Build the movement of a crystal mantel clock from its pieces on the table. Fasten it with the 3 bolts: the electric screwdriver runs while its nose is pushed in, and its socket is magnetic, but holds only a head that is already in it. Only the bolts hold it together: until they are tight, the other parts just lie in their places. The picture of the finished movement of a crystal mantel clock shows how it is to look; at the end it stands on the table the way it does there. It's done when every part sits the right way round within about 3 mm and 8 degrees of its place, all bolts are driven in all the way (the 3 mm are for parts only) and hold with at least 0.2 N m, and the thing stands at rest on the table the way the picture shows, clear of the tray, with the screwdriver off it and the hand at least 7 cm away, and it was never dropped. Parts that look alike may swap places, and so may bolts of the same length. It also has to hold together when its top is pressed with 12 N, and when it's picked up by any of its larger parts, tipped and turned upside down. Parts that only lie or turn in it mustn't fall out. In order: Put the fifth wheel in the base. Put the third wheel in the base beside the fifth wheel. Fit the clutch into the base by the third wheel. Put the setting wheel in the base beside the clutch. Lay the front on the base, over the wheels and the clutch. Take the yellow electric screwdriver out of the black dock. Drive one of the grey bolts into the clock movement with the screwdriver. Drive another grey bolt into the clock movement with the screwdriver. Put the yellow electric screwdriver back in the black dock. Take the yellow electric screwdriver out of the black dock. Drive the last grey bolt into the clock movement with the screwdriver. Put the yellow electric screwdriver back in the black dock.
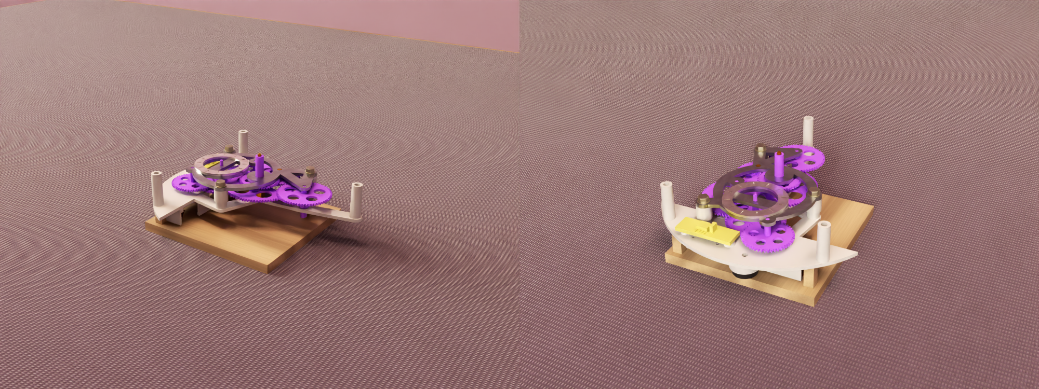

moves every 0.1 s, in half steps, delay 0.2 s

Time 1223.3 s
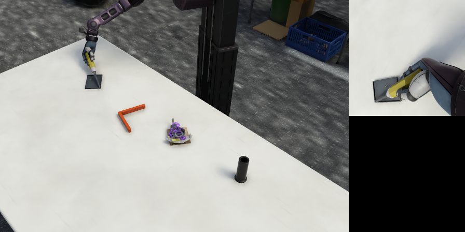C542 R395784667528541413440578517021t513513604i520545606m505548605r491536547l482535542e454721727

hold
hold
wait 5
R505500496
R504500493504496500500
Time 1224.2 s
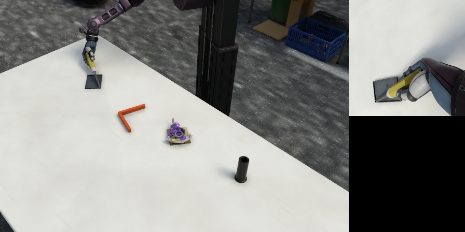C542 R395784667528540413440578517021t513513604i520545606m505548605r491536547l482535542e454721727

R505502492
R506502490502498501500
R507502488
R508500486
R510502487
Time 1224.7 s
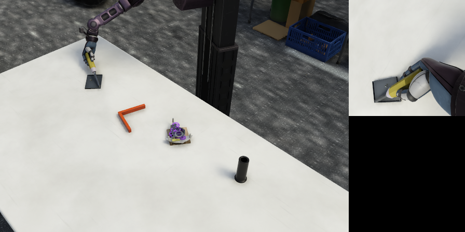C542 R395784667528541413440578517021t513513604i520545606m505548605r491536547l482535542e454721727

R515502488503500499500
R517502492503506499500
R522502495502510501500
R527502498502512501500
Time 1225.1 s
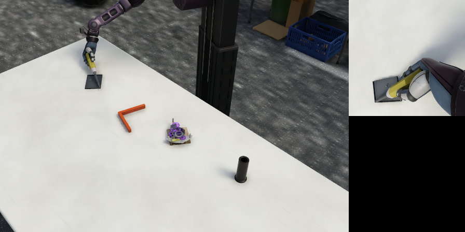C542 R395784666527541413440578518021t513513604i520545606m505548605r491537547l482535542e454722727

R528502496502512501500
R529502495503514499500
R528500494503514499500
R522498495
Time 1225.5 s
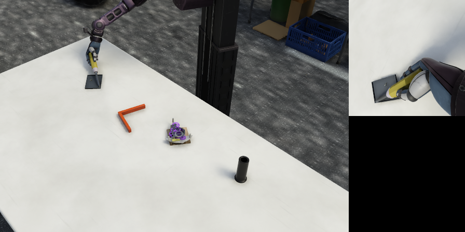C542 R398784668519541411442578523021t513513604i520545606m505548605r491537547l482535542e458723733

R513498494500502500500
R508498495
R504498498
R504498498
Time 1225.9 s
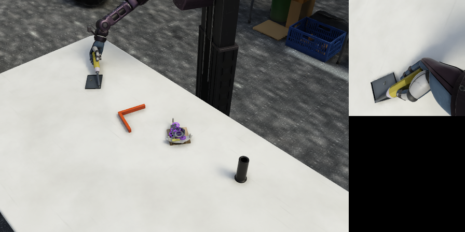C542 R401784668513541410444578527021t513513604i520545606m505548605r491536547l482535542e461723737

hold
hold
hold
hold
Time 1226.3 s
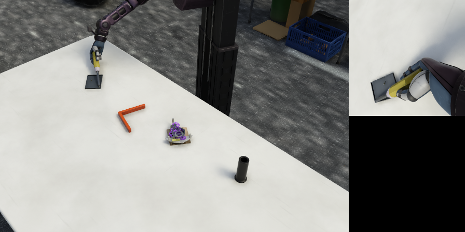C542 R401784669513541410444578527021t513513604i520545606m505548605r491536547l482535542e462723737

hold
hold
hold
hold
R503498495
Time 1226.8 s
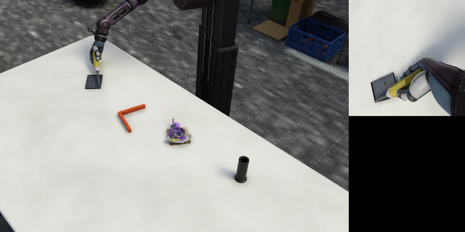C542 R401784669513541410444578527021t513513604i520545606m505548605r491536547l482535542e462723737

R503496499
R502494504
R502494508
R496488510503496502500
R492476505505490508500
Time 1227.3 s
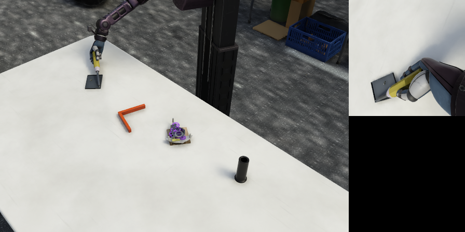C542 R401784669513541410444578527021t512513604i520545606m505548605r491536548l482535542e462723738

R487466499506484513500
R483462497506482513500t497511499
R484464495506482513500t498511499m500491496
R485468490506482513500t500511499
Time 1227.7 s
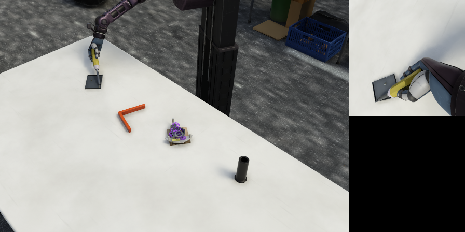C542 R400780670515543411439575526021t510513604i520545605m505548605r491536547l482535542e461721739

R487474487504482512500t502512499i499497499
R485474486503484514500t504512499
R485476486503484514500
R487476487503484514500t504512499
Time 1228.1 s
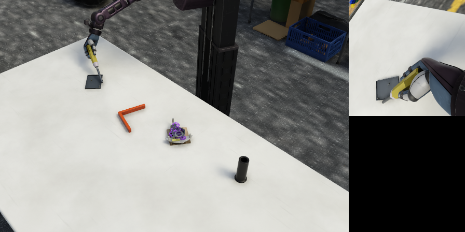C542 R397774669522548415430568521021t508513604i520544605m506548606r492536547l482535542e457719739

R490480486504482512500
R490480486504484512500
R489480484503484514500m498490495
R489482484503484514500
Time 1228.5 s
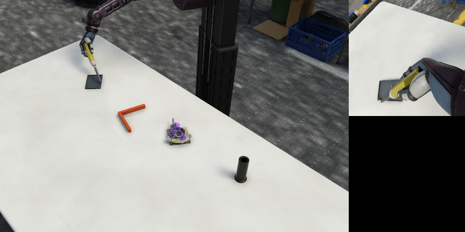C542 R394771667527553419422561514021t510513605i520545606m506548606r492536547l482535542e455717737

R491482485503484514500t503512498
R491482485504484512500i499496498
R492480483504484512500
R492480483504482512500
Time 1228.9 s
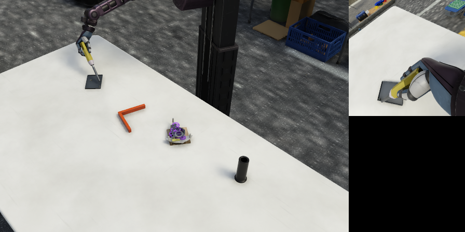C542 R391768664530557424415553506021t511513605i520545606m505548605r492536547l482535542e452716735

R492480483503482514500
R493480481503484514500
R493480481503484514500
R494480480504484512500
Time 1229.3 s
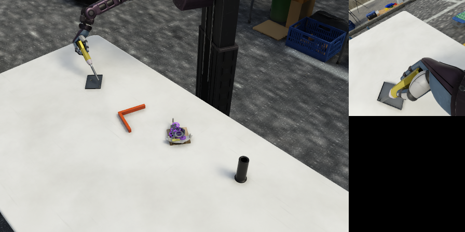C542 R389764661534562430411545497021t512513605i520545605m504548605r492536547l482535542e450714732

R496482481503482511500
R496482481502482513500
R496484481503482514500
R496484481503484514500
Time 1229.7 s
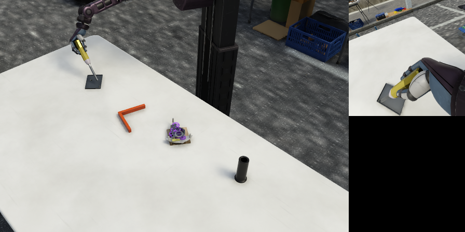C542 R388761658536567435408538488021t512513605i520545605m504548605r492536547l482535542e447713729

R497484482504484512500
R497484482504484512500
R497482482503482511500
R497482482502482513500
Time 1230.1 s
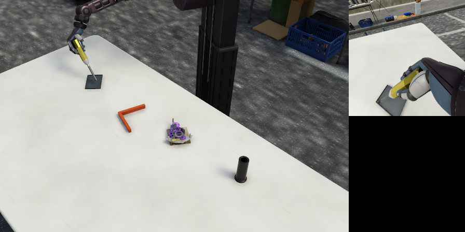C542 R386759654537572441407530478021t512513605i520545605m504548605r492536547l482535542e445712726

R497484482502482513500
R497484482503484514500
R498486480504484512500
R498486480504482512500
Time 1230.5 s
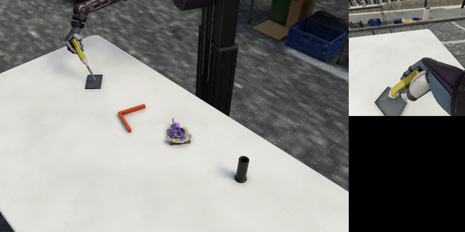C542 R385756651537576447408522467021t512513605i520545605m504548605r492536547l482535542e443710723

R498484480503482511500
R499484483503482511500
R498484480503480514500
R498480473504474519500
